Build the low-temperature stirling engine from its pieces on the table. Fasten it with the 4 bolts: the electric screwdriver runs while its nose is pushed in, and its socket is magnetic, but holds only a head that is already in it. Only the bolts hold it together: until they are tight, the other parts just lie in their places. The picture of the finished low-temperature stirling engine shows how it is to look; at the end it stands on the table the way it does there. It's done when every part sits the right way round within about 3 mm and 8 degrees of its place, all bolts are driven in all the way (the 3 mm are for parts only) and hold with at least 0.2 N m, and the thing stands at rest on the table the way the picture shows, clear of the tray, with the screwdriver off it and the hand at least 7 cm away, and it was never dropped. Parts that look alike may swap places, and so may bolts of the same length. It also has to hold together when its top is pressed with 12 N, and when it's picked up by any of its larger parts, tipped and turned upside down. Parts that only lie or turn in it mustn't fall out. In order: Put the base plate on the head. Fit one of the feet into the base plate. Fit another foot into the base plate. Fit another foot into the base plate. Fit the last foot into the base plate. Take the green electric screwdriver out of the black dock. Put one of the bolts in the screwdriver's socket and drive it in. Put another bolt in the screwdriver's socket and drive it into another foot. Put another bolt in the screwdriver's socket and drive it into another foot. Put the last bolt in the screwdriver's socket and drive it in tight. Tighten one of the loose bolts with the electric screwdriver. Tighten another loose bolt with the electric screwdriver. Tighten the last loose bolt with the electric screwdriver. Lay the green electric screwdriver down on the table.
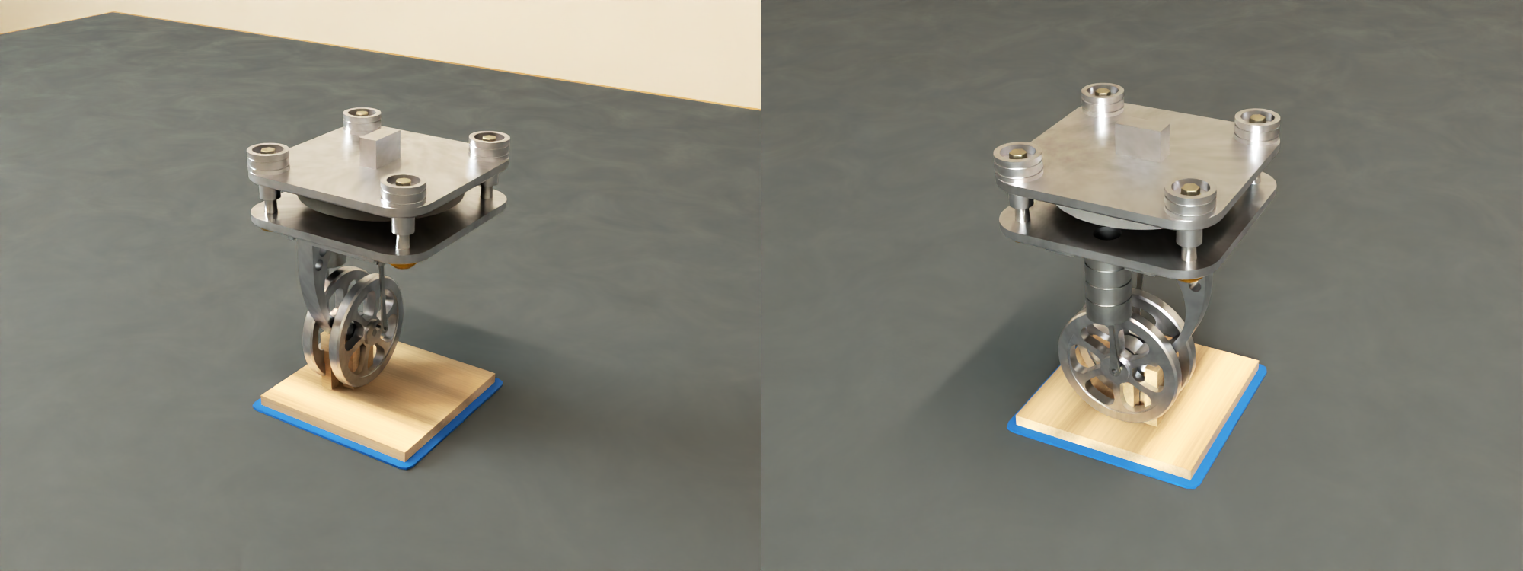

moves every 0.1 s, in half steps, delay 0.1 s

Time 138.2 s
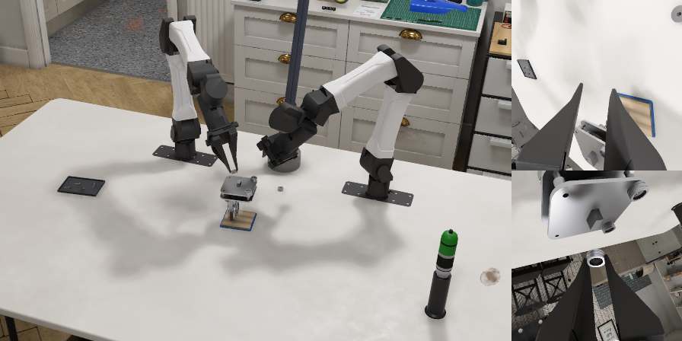C532 R489748647534570437593483531016 L513757679439574527553564444027

R480520476541488540500 L531566529453552485500
R481520481535490531500 L533560523455554486500
R487516487525494520500 L533554518455554489500
R492512495516496512500 L532546513458552488500
L530536509462546488500
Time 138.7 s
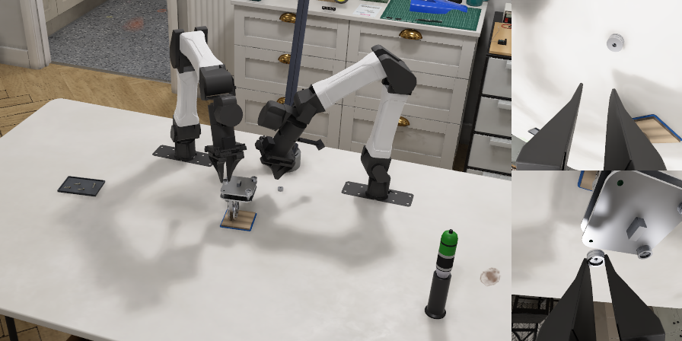C532 R485752642513593465593501538016 L520772686457589517523529407027

R499502497 L522526507472536492500
L517518503480526494500
L511512502488516497500
hold
L504504500
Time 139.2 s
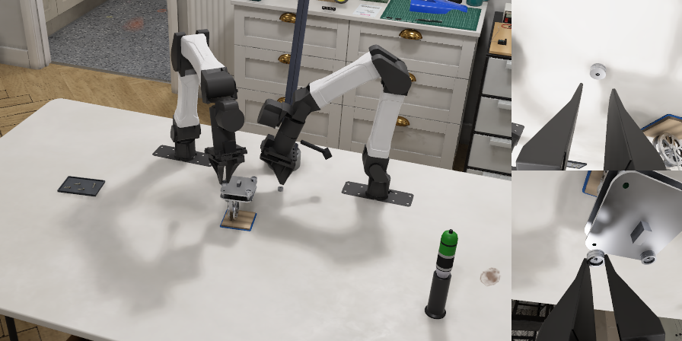C532 R484753642511594468592502538016 L524778687465593507497506400027

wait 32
R499504497
R499506497
R498512496500500500500
R497516498
R498518499
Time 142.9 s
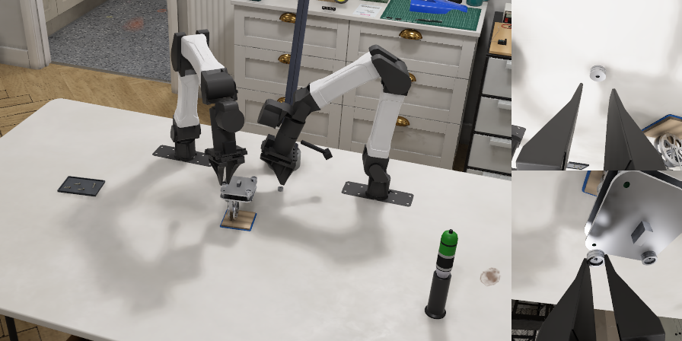C532 R484754642511594468592502538016 L524778687465594507497506400027

R498516499
R498514499
R498510499
R498506499
R498504499
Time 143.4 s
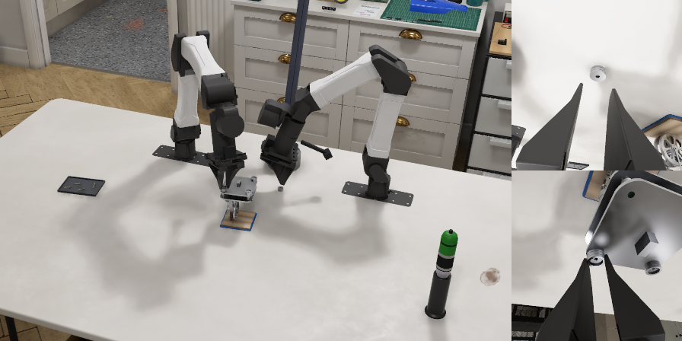C532 R484756642511594468592502538016 L524778687465594507497506400027

R498504499
R498504499
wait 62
L500504500
L498506499499500497500
L496512500
L493516503498502499500
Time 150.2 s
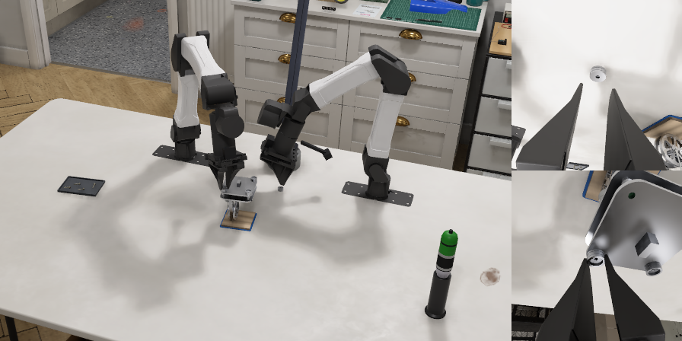C532 R484757642511594468592502538016 L524779687466594507497506400027

L490520501
L493522500498500499500
L496522500
L500518500
L502514501
